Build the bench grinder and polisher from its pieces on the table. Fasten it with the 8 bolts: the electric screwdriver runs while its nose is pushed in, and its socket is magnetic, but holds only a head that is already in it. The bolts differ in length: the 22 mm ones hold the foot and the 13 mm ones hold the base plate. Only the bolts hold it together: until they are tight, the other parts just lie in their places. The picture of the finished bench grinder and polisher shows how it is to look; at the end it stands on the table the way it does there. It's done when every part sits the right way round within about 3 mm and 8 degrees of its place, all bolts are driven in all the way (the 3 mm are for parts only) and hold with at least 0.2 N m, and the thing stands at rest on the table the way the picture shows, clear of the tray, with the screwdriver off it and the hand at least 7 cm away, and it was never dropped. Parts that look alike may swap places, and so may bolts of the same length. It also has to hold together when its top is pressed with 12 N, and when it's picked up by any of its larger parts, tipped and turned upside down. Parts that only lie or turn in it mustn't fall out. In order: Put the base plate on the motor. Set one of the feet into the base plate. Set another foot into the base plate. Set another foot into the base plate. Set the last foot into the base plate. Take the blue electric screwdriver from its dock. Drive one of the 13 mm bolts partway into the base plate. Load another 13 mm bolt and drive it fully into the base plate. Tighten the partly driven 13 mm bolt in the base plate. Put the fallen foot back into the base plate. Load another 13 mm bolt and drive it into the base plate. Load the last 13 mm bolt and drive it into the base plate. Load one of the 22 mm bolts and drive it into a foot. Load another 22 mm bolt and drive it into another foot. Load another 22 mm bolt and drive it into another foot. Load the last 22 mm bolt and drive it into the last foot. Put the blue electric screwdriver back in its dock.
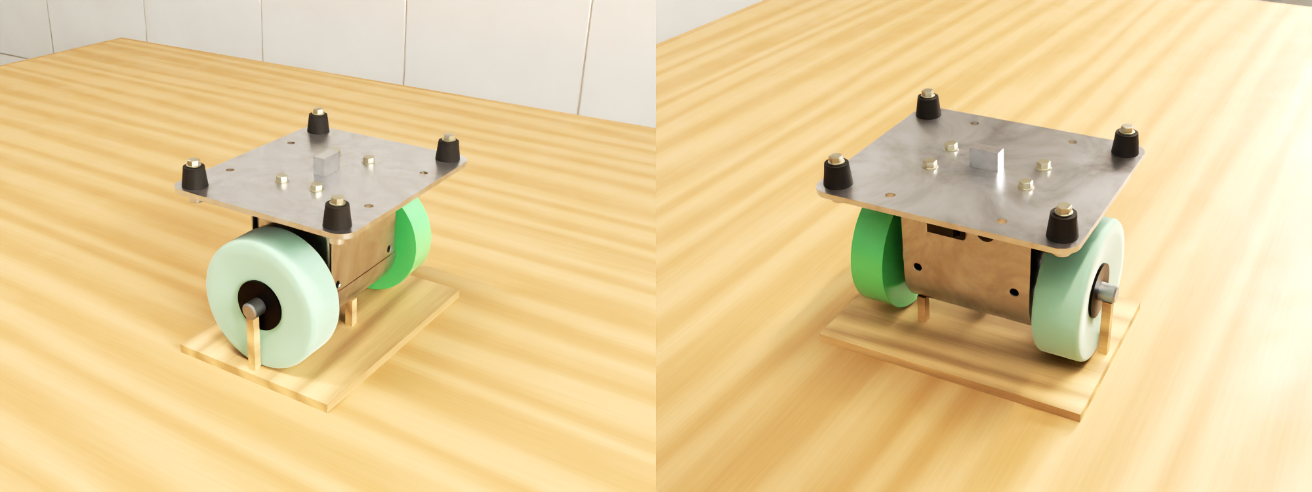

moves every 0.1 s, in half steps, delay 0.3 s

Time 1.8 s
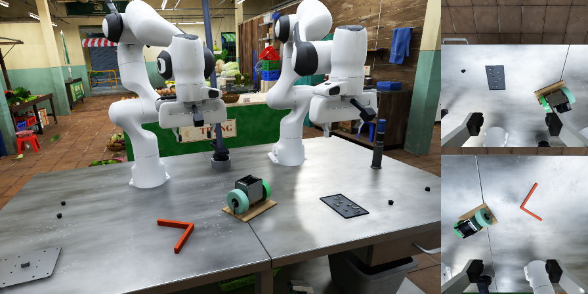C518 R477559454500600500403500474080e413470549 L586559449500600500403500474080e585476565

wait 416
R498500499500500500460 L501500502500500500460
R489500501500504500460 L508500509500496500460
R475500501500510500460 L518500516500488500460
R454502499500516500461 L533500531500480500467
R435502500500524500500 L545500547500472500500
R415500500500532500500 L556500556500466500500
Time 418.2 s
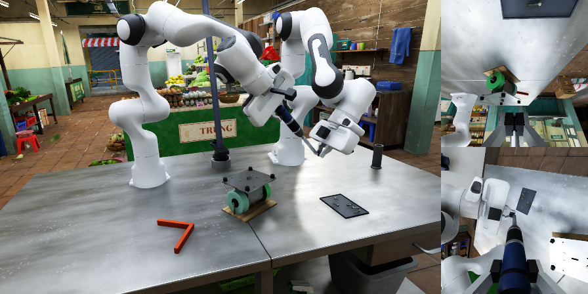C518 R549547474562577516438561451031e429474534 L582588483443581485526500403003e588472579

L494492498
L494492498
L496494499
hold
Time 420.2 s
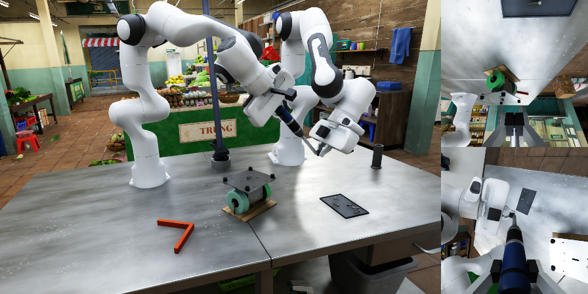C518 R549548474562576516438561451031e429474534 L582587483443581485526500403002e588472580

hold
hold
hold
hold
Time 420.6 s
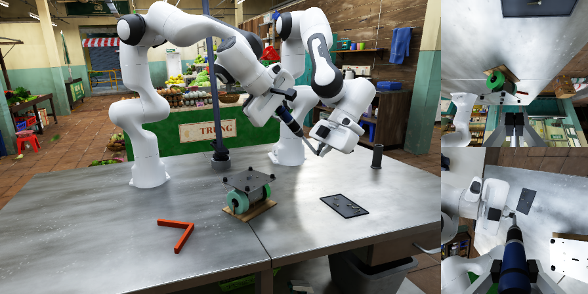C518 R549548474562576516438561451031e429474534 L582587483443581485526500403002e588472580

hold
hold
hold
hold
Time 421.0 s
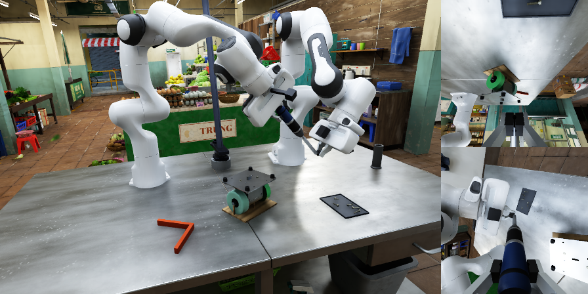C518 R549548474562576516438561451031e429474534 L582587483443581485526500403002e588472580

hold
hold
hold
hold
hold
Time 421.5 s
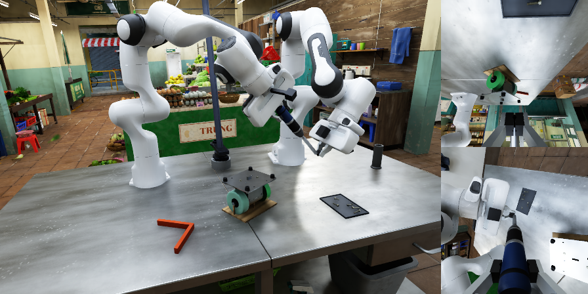C518 R549548474562576516438561451031e429474534 L582587483443581485526500403002e588472580

hold
hold
hold
hold
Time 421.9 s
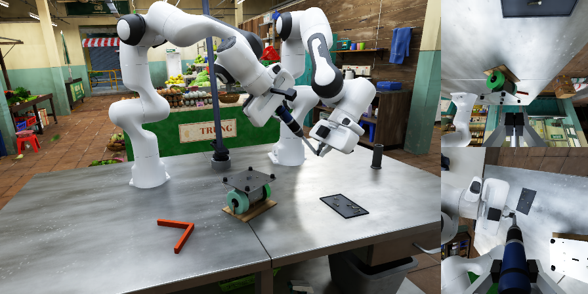C518 R549548474562576516438561451031e429474534 L582587483443581485526500403002e588472580

hold
hold
hold
hold
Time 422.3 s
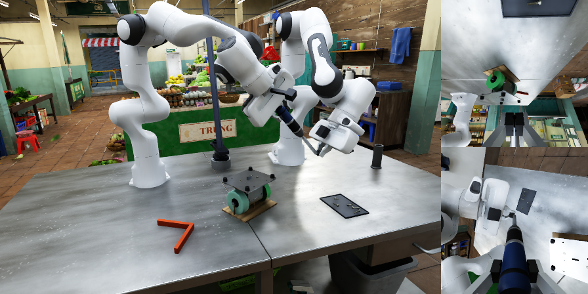C518 R549548474562576516438561451031e429474534 L582587483443581485526500403002e588472580

hold
hold
hold
hold
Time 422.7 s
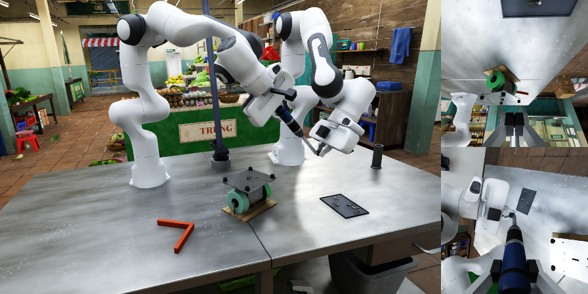C518 R549548474562576516438561451031e429474534 L582587483443581485526500403002e588472580

L500502500499500502514
L500502500499500502510
L500500500500500500500
hold
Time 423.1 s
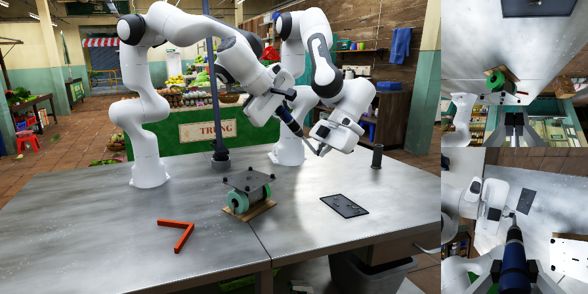C518 R549548474562577516438561451031e429474534 L582587483443581485526500403002e588472580

R498496499 L500498500
R494492498 L506494502
R487486496500500500500 L513486504
R473482494498500508500 L527484506498506493500
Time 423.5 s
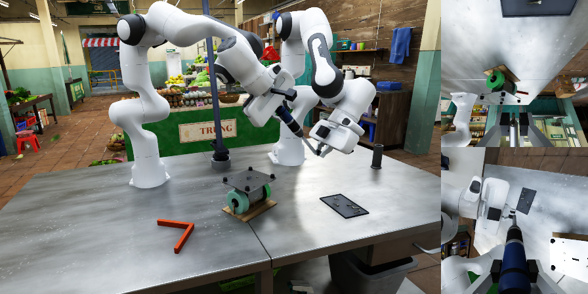C518 R549548474562577517437561451031e429474534 L582587483443580485525500403012e588472580

R458480494495500517500 L539490509494512486500
R451488498493500525500 L539512508492518479500
R449498502491500529500 L534536506493524473500
R449504502490500533500 L525550505494526471500
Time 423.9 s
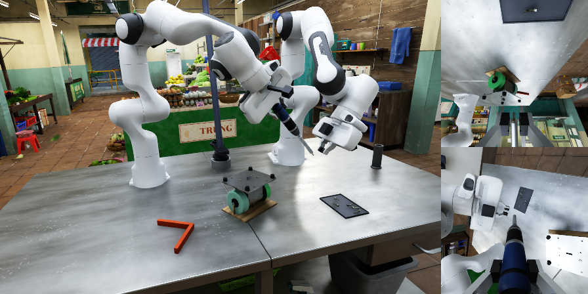C518 R545545473559579515435558451031e427473536 L586585484445582486523498403012e589471582

R449504502490500533500 L526552504494526471500
R449504502492500533500 L526554504496526472500
R448506501492500535500 L524556503498528472500
R448504501492500535500 L524556503498528472500
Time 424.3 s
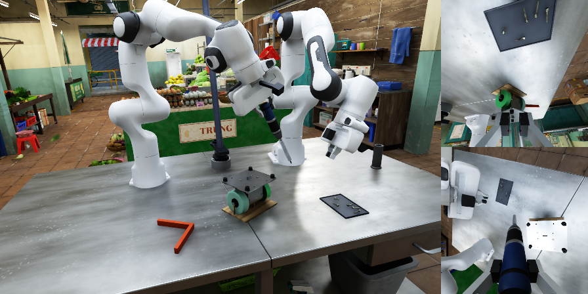C518 R534545473539592509424538448031e424472541 L593592485459590489504490401012e589472580

R449506502492500533500 L524554503498528472500
R456518501491498529500 L524554503500528473500
R464530502493498523500 L524556503502528473500
R479532502498500514500 L524564503504528474500
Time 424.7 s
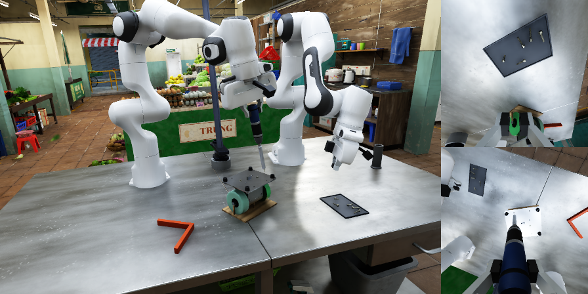C518 R523546473515599503417514446031e423471544 L598603486476597494481489402012e587474571

R491524502 L524572505503526476500
R500512500 L515576505503518482500e481538430
R502502501 L510572503501510490500
L504556501
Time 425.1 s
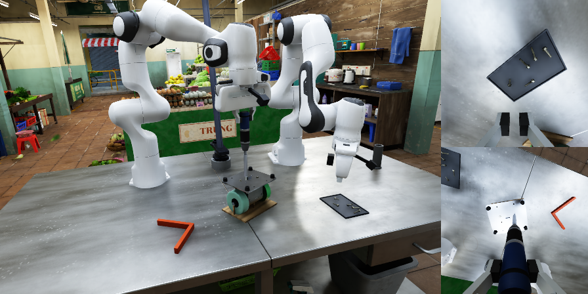C518 R516552474501600500416500446031e423471544 L604616486493600499460497409012e586478561

L502538501
L500518500
hold
hold
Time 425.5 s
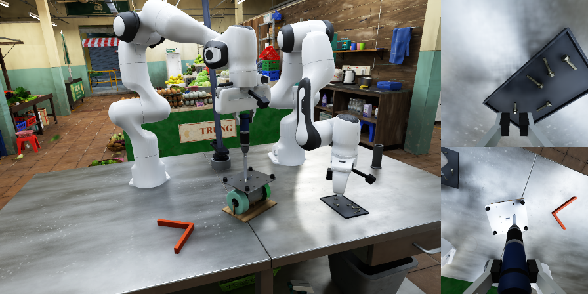C518 R516553474501600500416500446031e423471544 L606629487499600500453500412012e584485548

hold
hold
L500500500
hold
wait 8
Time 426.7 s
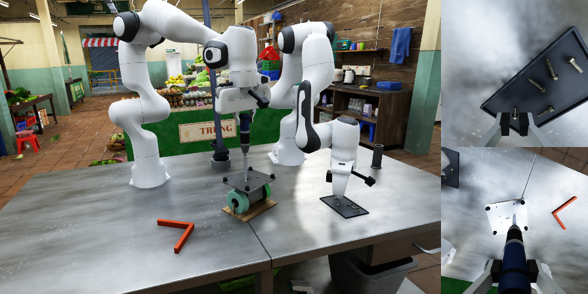C518 R516553474501600500416500446031e423471544 L606630487500600500454500411012e584486546

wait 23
R501502498 L500506500
R501504498 L499512498
R499506498 L498516499500502500500
R501504498 L498514499
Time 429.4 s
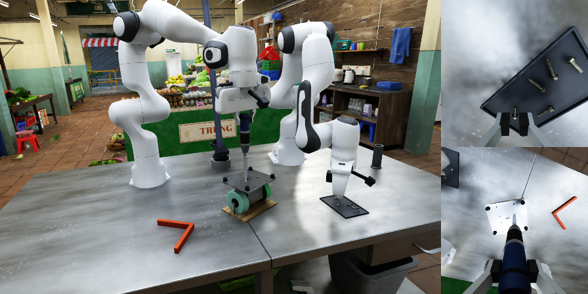C518 R516553474501600500416500446031e423471544 L606630487500600500454500411012e584486546

R500504500 L500510500
R500504500
L502502501
hold
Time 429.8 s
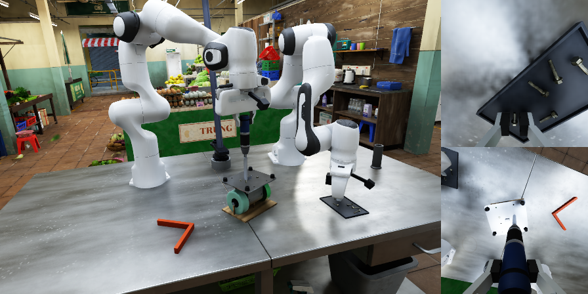C518 R517554473501600500416500446031e423471543 L605633487500600500453500412012e584488543

L500502500
hold
L500500500500500500488
hold
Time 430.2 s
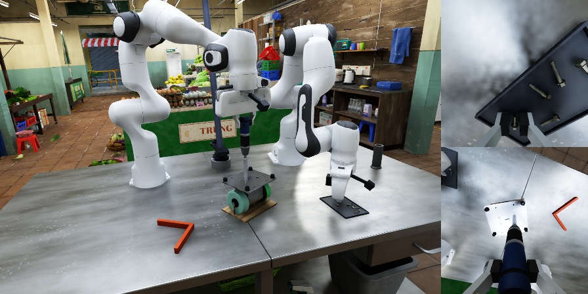C518 R517555473501600500416500446031e424471543 L605634487500600500453500412012e584489543

hold
hold
hold
hold
hold
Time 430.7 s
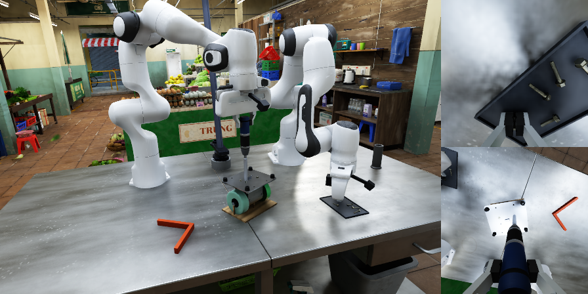C518 R517555473501600500416500446031e424471543 L605634487500600500453500412003e584489542

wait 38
R500500500
R500502500
R500506500
R500506500
R500504500
hold
hold
hold
